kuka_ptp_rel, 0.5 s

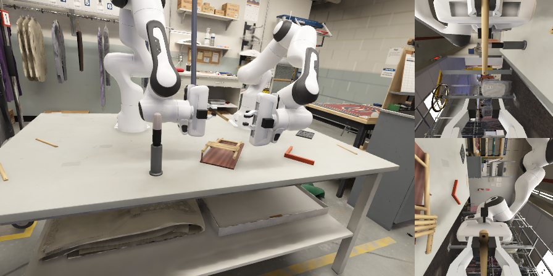R joints 0 18 12 140 99 82 -69, 479 -72 205, 1 100 0, 0 0 100, 11. L joints -17 39 38 114 89 63 -59, 607 8 207, 0 -100 0, 0 0 -100, 20. Camera 1292 -425 406, -87 36 -33, 35 93 10

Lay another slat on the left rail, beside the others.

R: GRIP(8.1)
L: PTP_REL {A1 1.60, A2 0.37, A3 0.37, A4 -0.77, A5 0.82, A6 -1.88, A7 -0.20}
L: GRIP(17.7)
